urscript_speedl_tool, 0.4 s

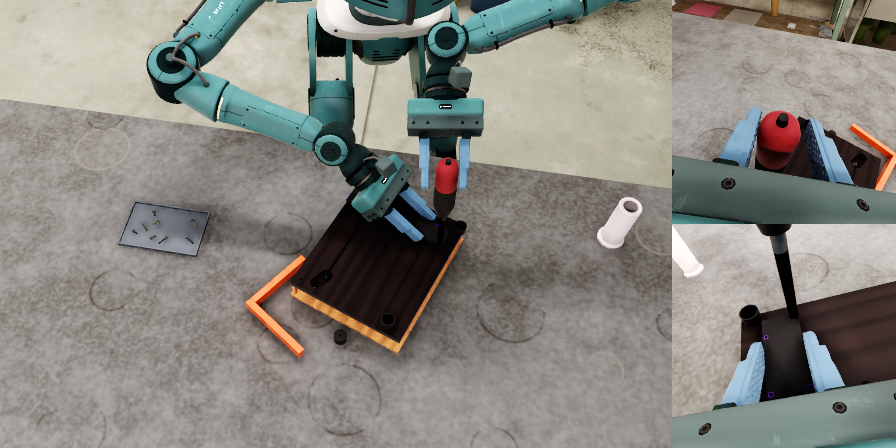R 154 1005 644, 73 52 -45, -52 0 -85, 38. L 164 818 602, -3 44 -90, -99 11 9, 44. Base. Camera 1830, 0 84 54, 100 0 0

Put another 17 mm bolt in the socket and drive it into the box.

speedl(in_tool([0.000, 0.000, 0.000, 0.00, 0.00, 0.00]), a=5) # right
rq_move(208) # right
speedl(in_tool([0.000, 0.000, 0.000, 0.00, 0.00, 0.00]), a=5) # left
rq_move(154) # left
set_base([0.000, 0.000, 0.000])
